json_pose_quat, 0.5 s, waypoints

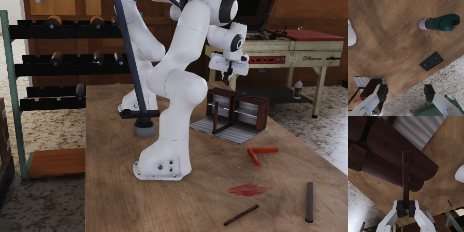R 444 145 223, -12 14 -98, -94 29 16, 8. L 358 573 309, 4 -6 -100, 73 68 -1, 60. Camera -231 -1581 674, 22 91 -34, 98 -22 3
{"right": {"position": [0.444, 0.145, 0.223], "rotation": [0.007, 0.589, -0.803, -0.095], "gripper": 0.008}, "left": {"position": [0.358, 0.573, 0.309], "rotation": [0.032, 0.400, 0.916, -0.018], "gripper": 0.060}}

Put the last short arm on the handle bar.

{"right": {"position": [0.439, 0.132, 0.186], "rotation": [-0.005, 0.654, -0.757, -0.003], "gripper": 0.000}, "left": {"position": [0.285, 0.648, 0.239], "rotation": [0.016, 0.113, 0.993, -0.017]}}
